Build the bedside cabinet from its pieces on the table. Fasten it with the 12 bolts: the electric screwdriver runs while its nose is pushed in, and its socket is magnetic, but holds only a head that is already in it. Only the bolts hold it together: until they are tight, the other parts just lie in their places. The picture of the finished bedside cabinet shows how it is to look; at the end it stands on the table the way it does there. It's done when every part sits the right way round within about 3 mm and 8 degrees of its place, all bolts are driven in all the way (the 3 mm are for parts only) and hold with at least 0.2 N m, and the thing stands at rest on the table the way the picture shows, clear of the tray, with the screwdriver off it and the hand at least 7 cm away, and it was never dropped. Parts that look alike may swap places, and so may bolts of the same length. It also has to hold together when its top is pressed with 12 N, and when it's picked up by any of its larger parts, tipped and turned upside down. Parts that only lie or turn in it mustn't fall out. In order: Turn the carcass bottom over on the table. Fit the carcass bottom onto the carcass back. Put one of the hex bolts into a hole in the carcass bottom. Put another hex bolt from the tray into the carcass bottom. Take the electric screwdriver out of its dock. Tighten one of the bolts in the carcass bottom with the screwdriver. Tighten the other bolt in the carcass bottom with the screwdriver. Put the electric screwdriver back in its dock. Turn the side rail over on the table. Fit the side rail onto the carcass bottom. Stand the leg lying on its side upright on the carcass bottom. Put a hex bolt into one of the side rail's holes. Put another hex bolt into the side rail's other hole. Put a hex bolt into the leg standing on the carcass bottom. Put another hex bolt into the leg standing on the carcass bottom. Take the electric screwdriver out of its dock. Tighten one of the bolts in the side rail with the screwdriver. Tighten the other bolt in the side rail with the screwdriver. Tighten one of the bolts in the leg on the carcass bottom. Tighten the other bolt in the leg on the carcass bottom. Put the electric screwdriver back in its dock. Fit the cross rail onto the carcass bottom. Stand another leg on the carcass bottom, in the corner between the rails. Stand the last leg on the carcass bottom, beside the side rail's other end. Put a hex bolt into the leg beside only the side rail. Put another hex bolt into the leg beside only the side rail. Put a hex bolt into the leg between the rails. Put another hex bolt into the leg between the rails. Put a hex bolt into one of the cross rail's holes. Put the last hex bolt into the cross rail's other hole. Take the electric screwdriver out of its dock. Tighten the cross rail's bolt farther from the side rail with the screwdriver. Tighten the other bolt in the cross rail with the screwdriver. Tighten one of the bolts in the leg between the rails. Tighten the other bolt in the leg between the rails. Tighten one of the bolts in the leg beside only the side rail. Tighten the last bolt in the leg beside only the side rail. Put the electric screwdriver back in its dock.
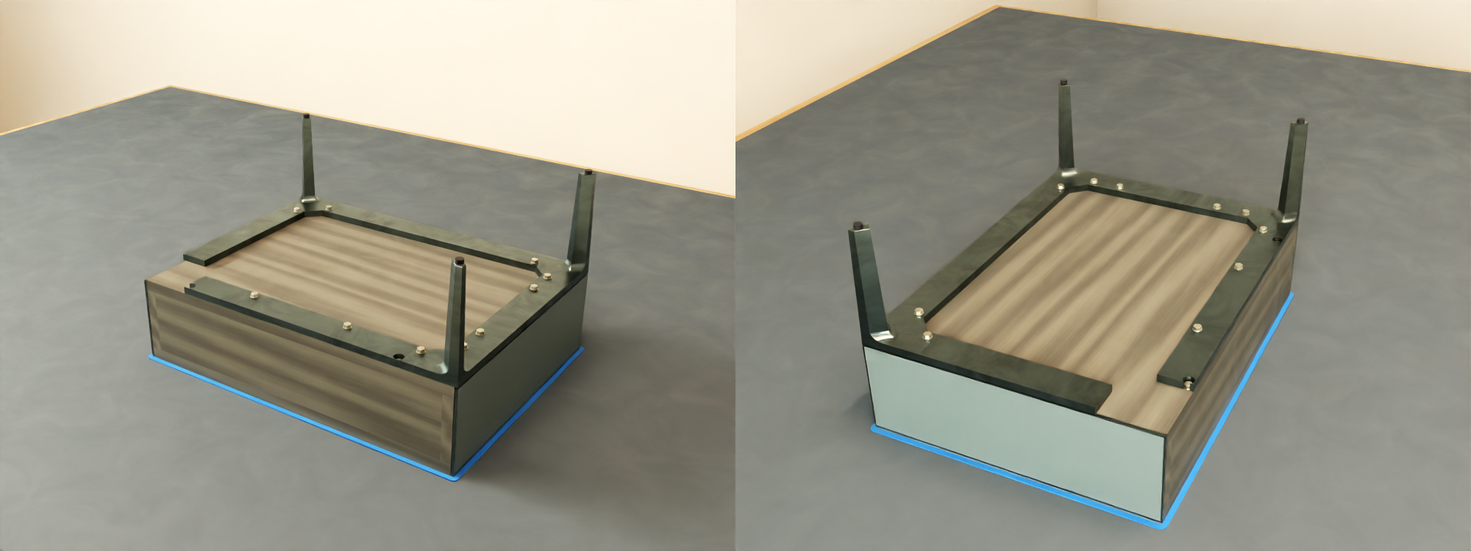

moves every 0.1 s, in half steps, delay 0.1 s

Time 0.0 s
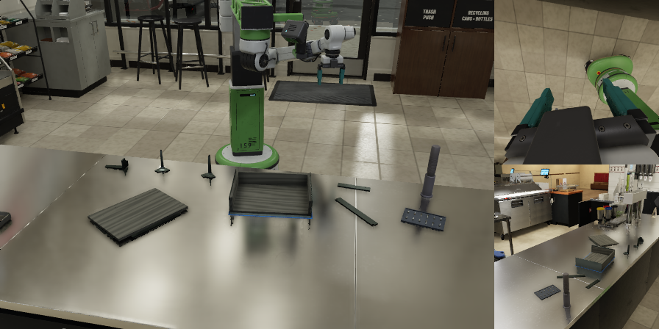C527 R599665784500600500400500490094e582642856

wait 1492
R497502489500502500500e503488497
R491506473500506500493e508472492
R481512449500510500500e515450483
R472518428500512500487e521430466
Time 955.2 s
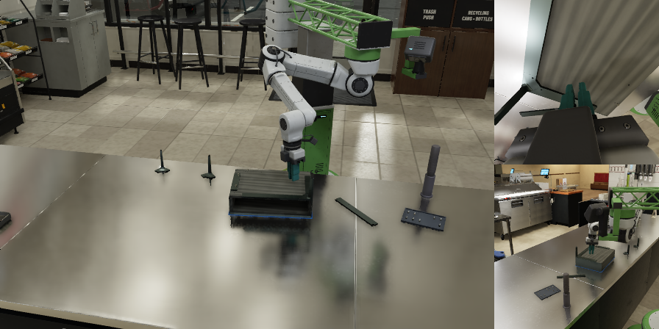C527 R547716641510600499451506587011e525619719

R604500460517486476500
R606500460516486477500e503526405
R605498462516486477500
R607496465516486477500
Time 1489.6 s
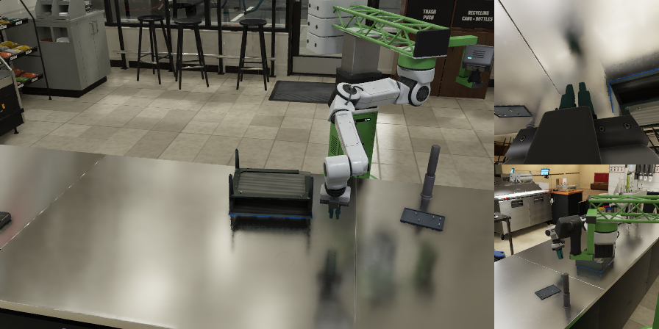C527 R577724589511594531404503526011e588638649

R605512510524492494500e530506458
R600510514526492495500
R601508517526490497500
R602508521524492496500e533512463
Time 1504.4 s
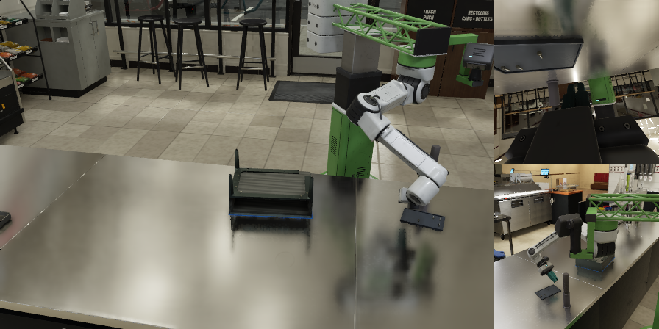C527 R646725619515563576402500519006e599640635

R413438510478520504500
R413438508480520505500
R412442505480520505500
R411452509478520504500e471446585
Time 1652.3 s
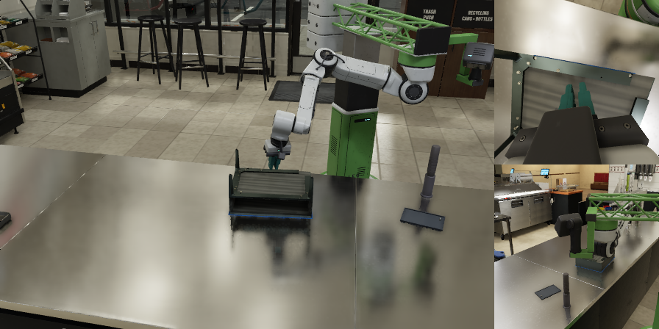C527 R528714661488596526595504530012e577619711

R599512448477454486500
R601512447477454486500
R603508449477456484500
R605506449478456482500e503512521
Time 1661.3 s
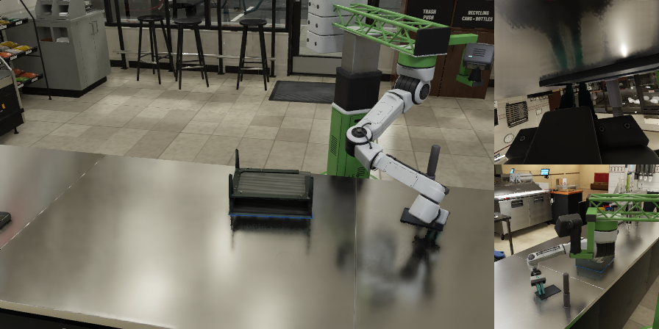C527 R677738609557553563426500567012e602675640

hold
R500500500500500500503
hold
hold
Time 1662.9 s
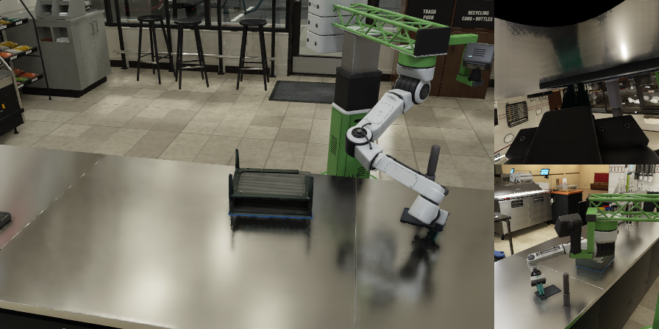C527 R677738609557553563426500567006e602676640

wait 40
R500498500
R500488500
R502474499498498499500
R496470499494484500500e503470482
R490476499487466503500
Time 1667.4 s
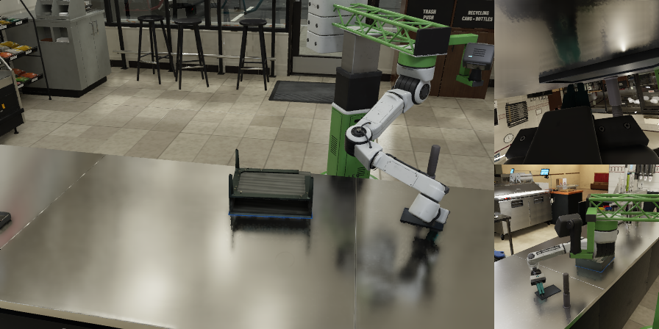C527 R677736608557553563426500567006e601674640

R484480498481452503500
R480484497479444503500
R478486496479442503500
R479488494477442502500
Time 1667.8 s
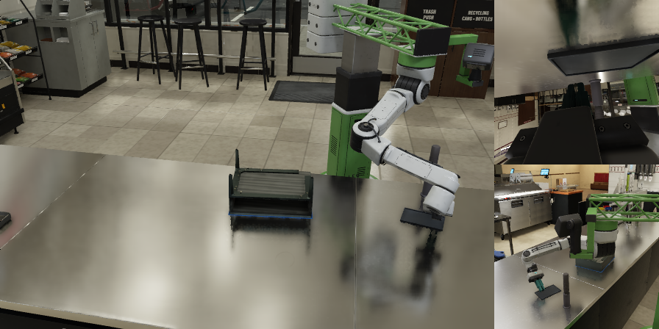C527 R674731608534563570408506539006e606667633

R479488492477442502500e522464473
R480488490477442502500e523442469
R480486490477442502500e517438474
R480486488479444501500
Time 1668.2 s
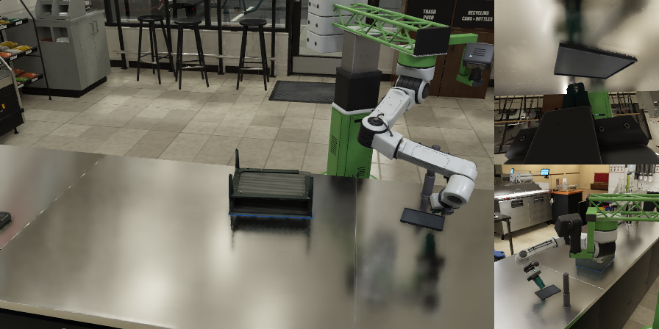C527 R669729606502575566400508495006e611659626

R482486489480444497500
R485484488481442493500e499462498
R485486488482442489500e496442499
R487488488483444485500
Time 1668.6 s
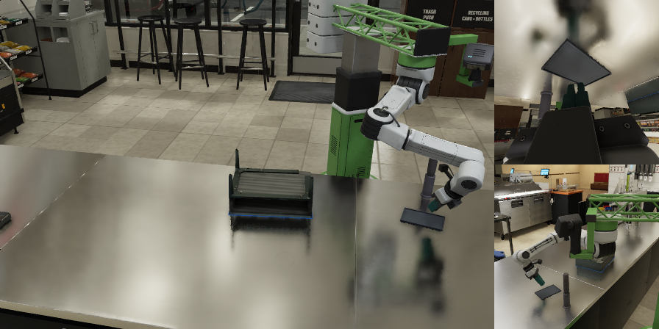C527 R665726604479584549412506452006e612650624

R489486489484444483500e479472515
R490486489486442484500
R491484487488442482500
R492484485489444480500
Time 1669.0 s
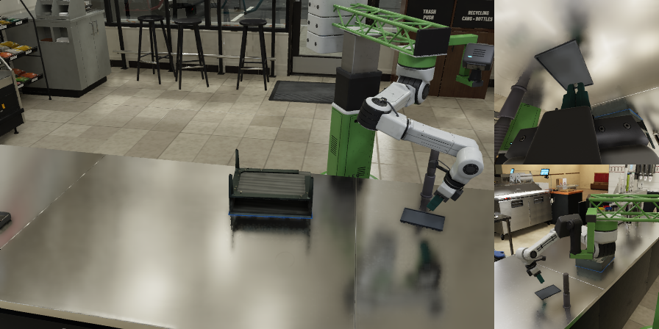C527 R663723601472592528442507419006e608643627

R493486488491444479500e467488529
R492486490495442480500
R494486490499442479500
R496486493502444478500
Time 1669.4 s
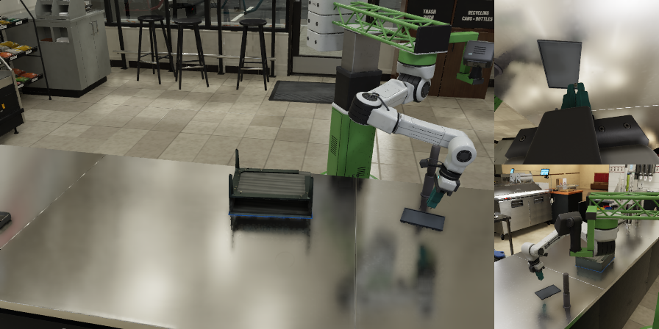C527 R661719598478597511483507402006e601640633

R496482493502444478500
R493482494504442478500
R493482494506442479500
R495484497508442479500
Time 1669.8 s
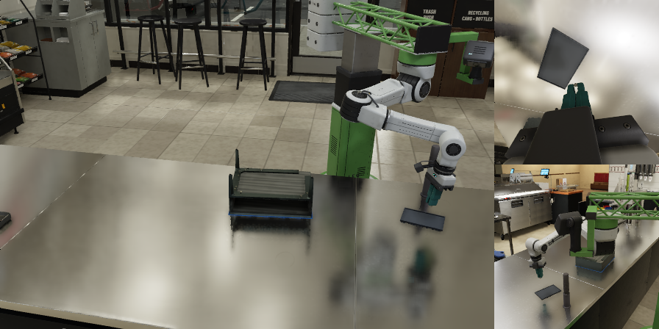C527 R660716597491599506527508404006e595641640

R494484498511442482500
R492482498515442483500
R490482497516442486500
R490482499518442488500
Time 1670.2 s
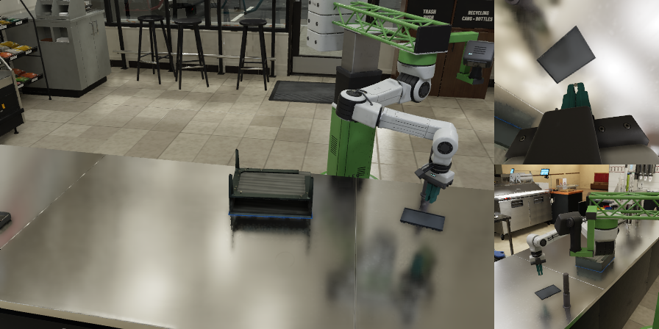C527 R658712596502599513566508425006e592641643

R489482501519442491500
R490480499521442491500e519492476
R490480499521444491500
R488482497519448491500
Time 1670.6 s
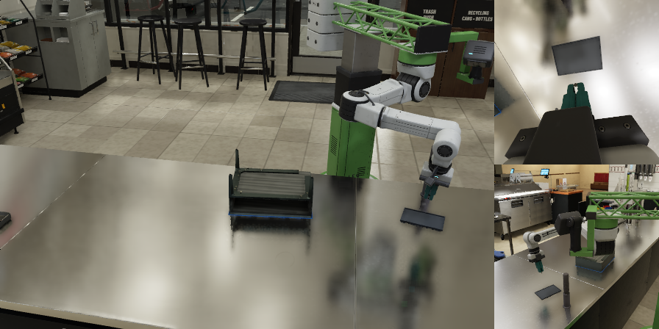C527 R656708596501596528592510462006e595641639

R490488499515456492500
R494488500512466495500e514484485
R496494501507478498500e514472487
R498496499504488499500e510474492
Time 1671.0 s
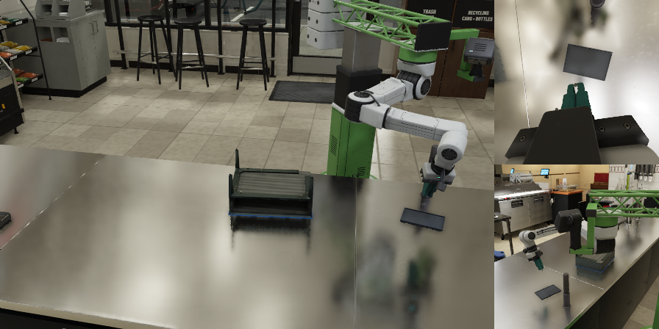C527 R654705595496592538600507495006e599639635

R498500499502494499500
hold
hold
hold
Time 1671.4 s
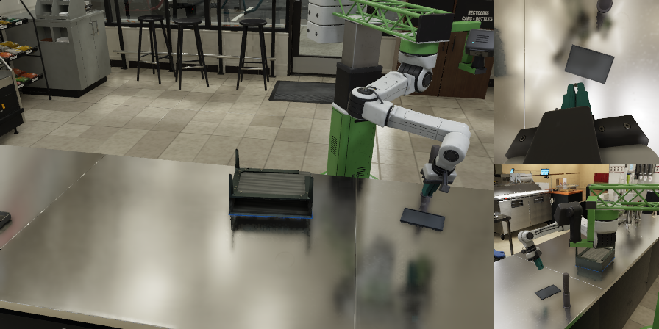C527 R654705595494591540600506502006e600636634

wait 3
R500500500
B499500499
B495498493
B486493481
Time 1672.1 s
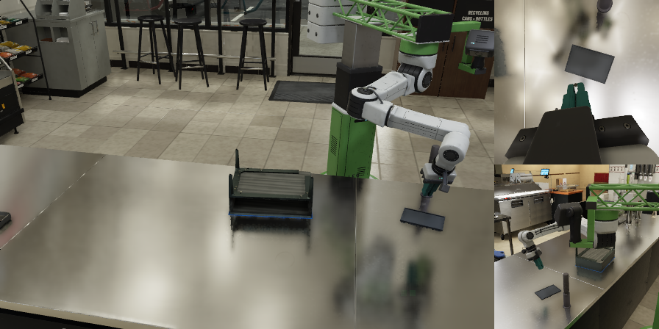C527 R653705595494591540600506501006e600636634

B475489468
B467486457
B460483448
B454481440
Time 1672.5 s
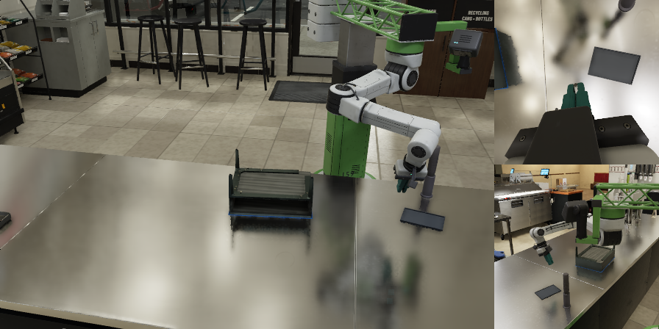C527 R629705604498591540599506492006e579636648

B450480435
B448479433
B449479434
B453481439
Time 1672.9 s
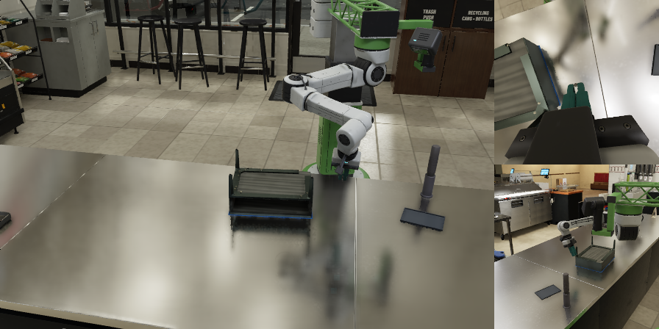C527 R581705629506591540596506472006e541636682

B458483446
B465485455
B475488467
B485493480
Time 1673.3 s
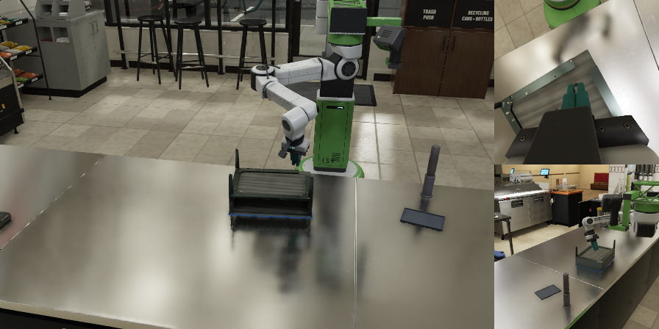C527 R544705657513592538590506457006e514636716

hold
hold
hold
hold
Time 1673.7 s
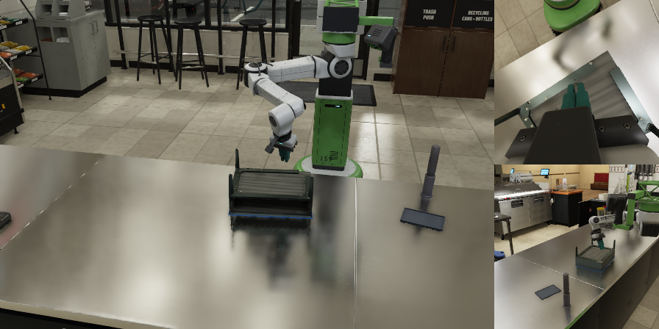C527 R537705664514591538588506454006e509636724

hold
hold
hold
hold
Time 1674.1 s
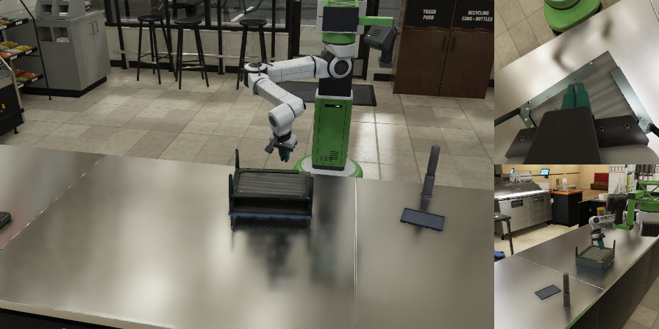C527 R537705664514591538588506454006e509636724

hold
hold
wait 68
R499502502500494500500
R499506504500484500500
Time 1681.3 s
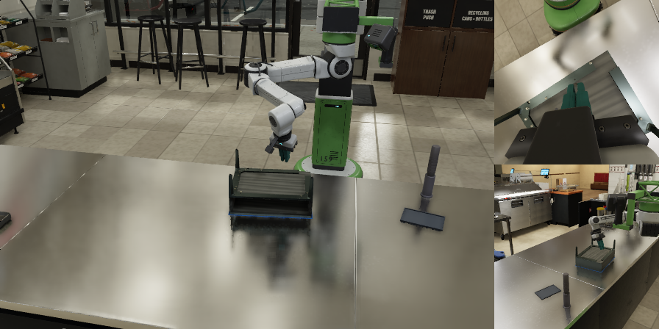C527 R537705664514591538589506454006e509636724

R498510506500472500500e502496492
R500514508500462500500e504474486
R500516508500456500500e504472485
R500518508500450500500
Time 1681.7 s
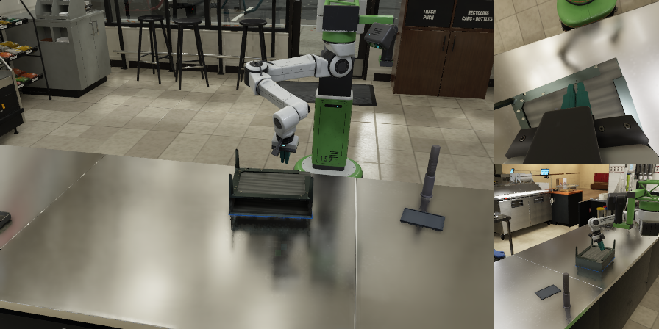C527 R537707665505591540597506476006e509634722

R500522508500454500500
R498522506498462501500
R499526504498476501500
R501526502500490500500
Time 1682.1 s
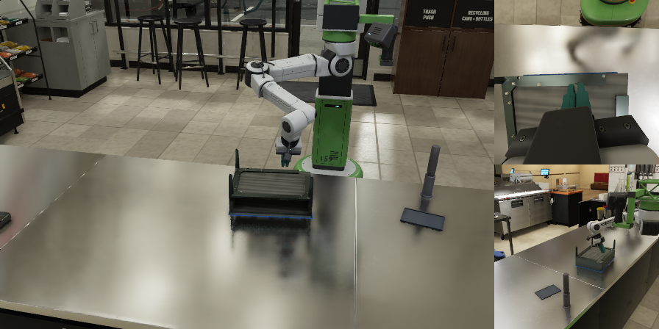C527 R537713667491592539600506507006e510635720

R502520501
R500514500
R500508500
hold
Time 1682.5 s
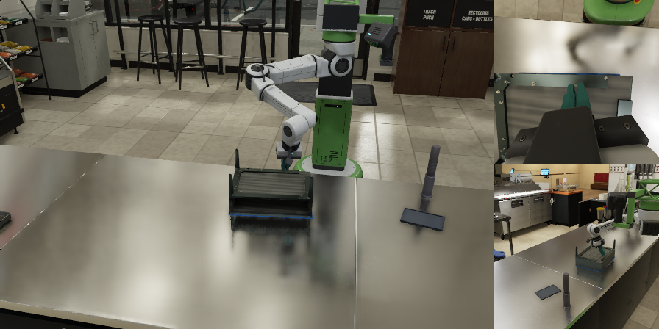C527 R537717667491592539599506509006e510637719

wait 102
R500500500
R499504498
R499506498
hold
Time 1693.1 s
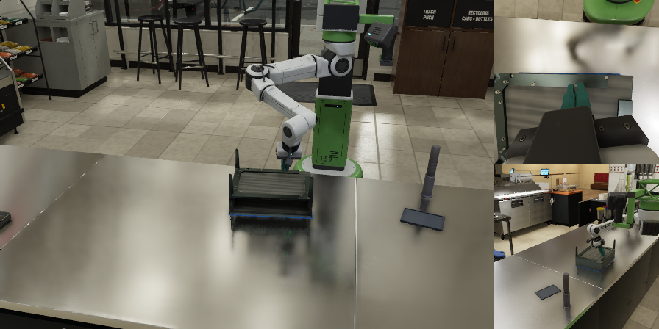C527 R537717667491592539599506509006e510638719

R498502499
R498504499
R500504500
hold
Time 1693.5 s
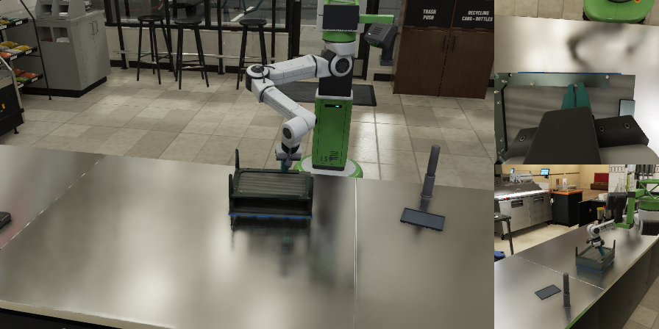C527 R537718666491592539599506509006e510639719

R501502502
hold
hold
hold
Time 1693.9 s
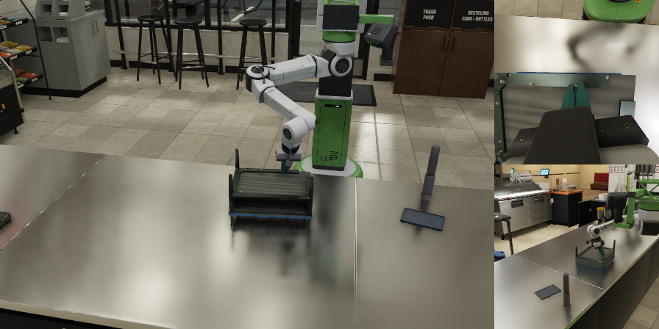C527 R537719666491592539599506509006e510639719

hold
hold
hold
hold
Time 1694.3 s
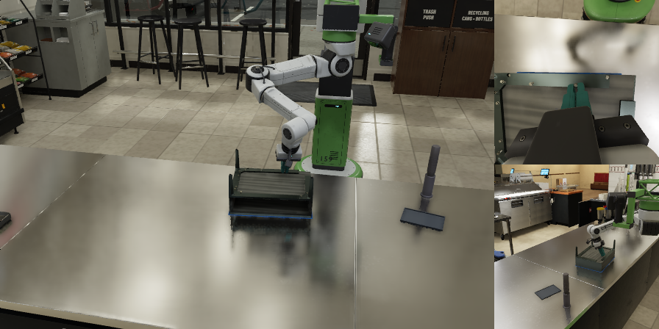C527 R537719666491592539599506509006e510639719

hold
R500500500
hold
R500502500
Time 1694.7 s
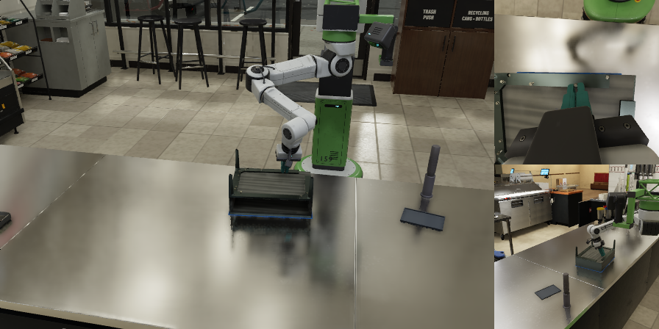C527 R537719666491592539599506509006e510639719

hold
hold
hold
hold
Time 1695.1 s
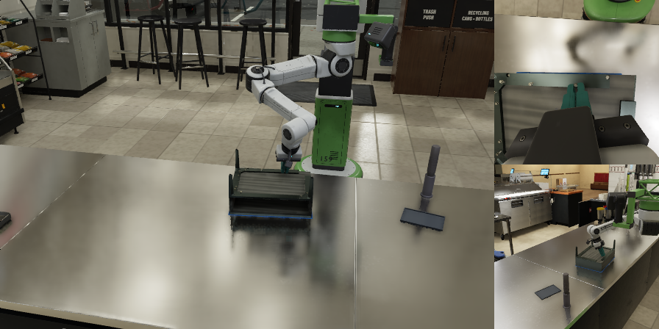C527 R537719666491592539599506509006e511639719

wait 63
R498500499
R498502501500500500515
R499502502500500500505
hold
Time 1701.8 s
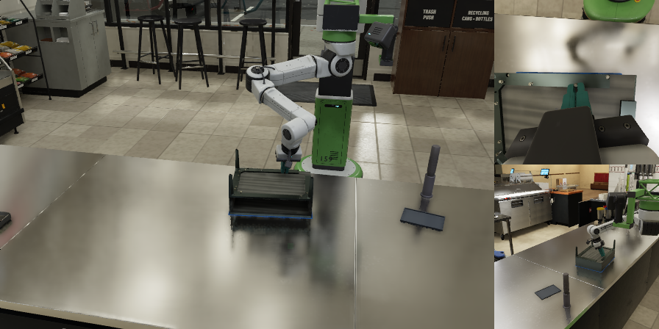C527 R537719666491592539599506509006e511639719

hold
R500498500
R500482500
R504464499500498500503
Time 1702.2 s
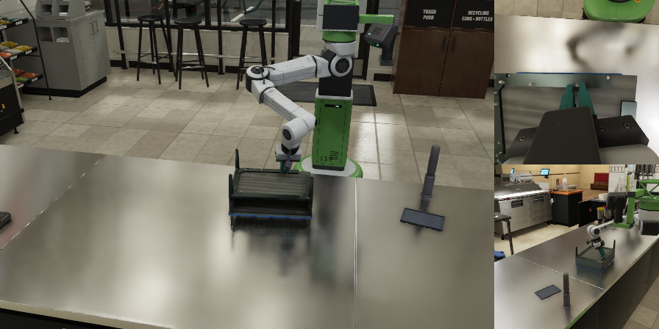C527 R537719667491592539599506509011e510639719

R525458499498494499500
R553462496496490499507
R577470492494484498500e509486473
R594474490493480496504
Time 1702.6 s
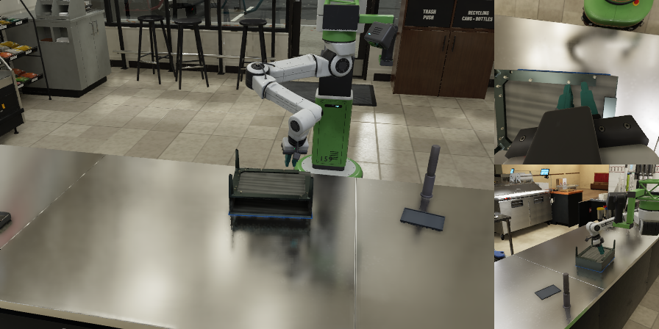C527 R544711666489592536599506515018e511636718

R603476493493480496500
R605478493493480496504e522496448
R603476493493478496500
R603476493493478496504
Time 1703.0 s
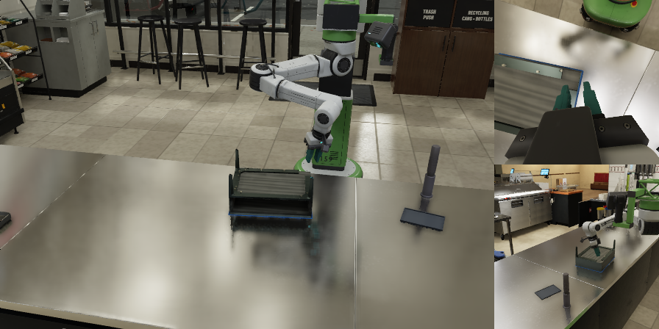C527 R567706664486595529595505530026e515634709

R602474490493480494500
R603478488493480494504e544496435
R600478492493478494500
R597478493493478494504
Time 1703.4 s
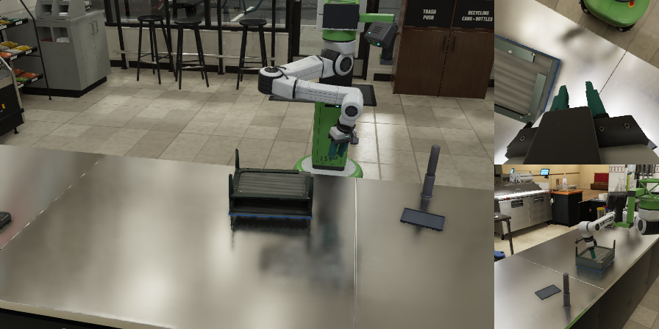C527 R589700662485597522589504545034e523634695

R596480491493480494500
R596476489493480494504e560492438
R598476489494478492500
R602474490494478492504
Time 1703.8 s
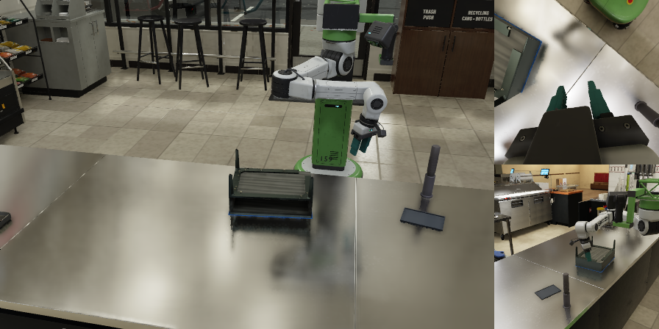C527 R610696660486598514581503558042e535633681

R605470489493480494500
R606474491495480495504e582488448
R606478489496480493500
R607482487494478492504
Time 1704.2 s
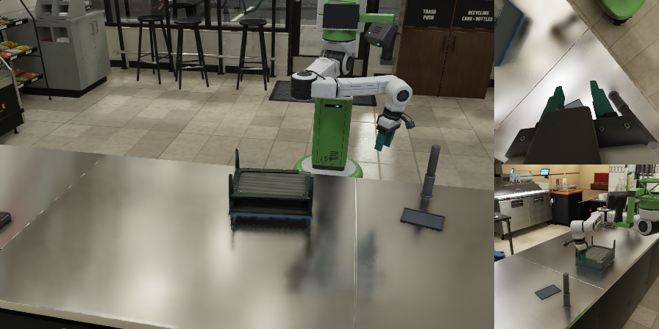C527 R633689658489599508571502570050e552631669

R608480490494478490500e588494464
R610472492496480491504
R606474491496480491500
R602478490496478493503
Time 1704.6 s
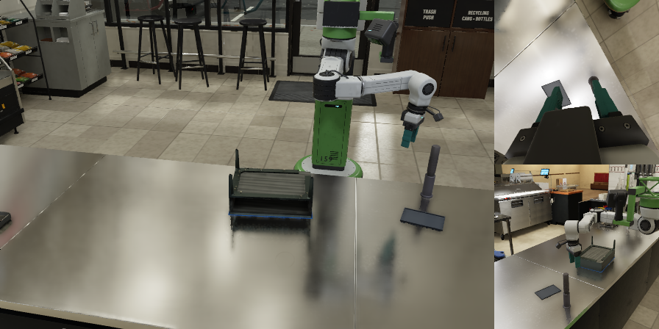C527 R657685656494600504559500581058e572629660

R598476489496480493500e581488484
R590476489496482491500
R564488494498486493500
R537504502497492497500
